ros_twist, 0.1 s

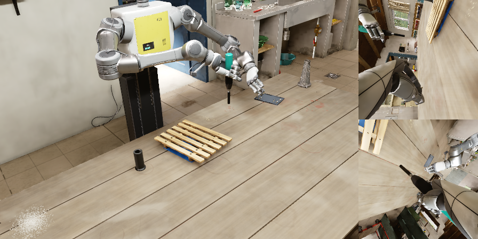R 755 13 345, 90 33 -27, -42 75 -50, 0, tips 25 82 120, 25 78 92, 6 49 79, -12 46 77. L 650 296 135, 70 19 -69, -43 88 -19, 0, tips 19 -44 121, 20 -57 123, 7 -48 68, -11 -47 60. Base. Camera 1603 -912 876, -71 50 -50, 61 79 -7

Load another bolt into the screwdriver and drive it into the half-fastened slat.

right_twist: {linear: {x: 0.011, y: 0.127, z: 0.094}, angular: {x: 0.00, y: -0.03, z: 0.10}}
right_gripper: {position: 0.000}
right_thumb: {thumb_x: 0.000, thumb_y: 0.000, thumb_z: 0.000}
right_index: {index_x: 0.000, index_y: 0.000, index_z: 0.000}
right_middle: {middle_x: 0.000, middle_y: 0.000, middle_z: 0.000}
right_ring: {ring_x: 0.000, ring_y: 0.000, ring_z: 0.000}
left_twist: {linear: {x: 0.041, y: -0.147, z: 0.038}, angular: {x: 0.35, y: -0.47, z: -0.36}}
left_gripper: {position: 0.000}
left_thumb: {thumb_x: 0.000, thumb_y: 0.000, thumb_z: 0.000}
left_index: {index_x: 0.000, index_y: 0.000, index_z: 0.000}
left_middle: {middle_x: 0.000, middle_y: 0.000, middle_z: 0.000}
left_ring: {ring_x: 0.000, ring_y: 0.000, ring_z: 0.000}
cmd_vel: {linear: {x: 0.000, y: 0.000}, angular: {z: 0.00}}
